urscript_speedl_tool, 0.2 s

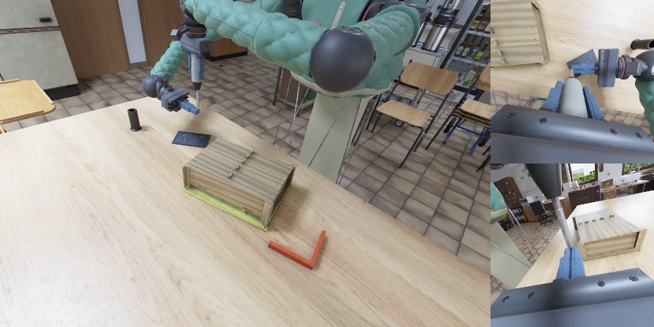R -150 457 866, 86 19 -46, -47 0 -88, 2. L -140 314 862, -1 100 -1, -69 1 72, 37. Base. Camera 621, 6 63 78, 100 -9 0

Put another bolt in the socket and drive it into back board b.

speedl(in_tool([0.000, 0.000, 0.000, 0.00, 0.00, 0.00]), a=5) # right
rq_move(255) # right
speedl(in_tool([-0.004, 0.000, -0.002, 0.00, 0.01, -0.68]), a=5) # left
rq_move(193) # left
set_base([0.000, 0.000, 0.00])
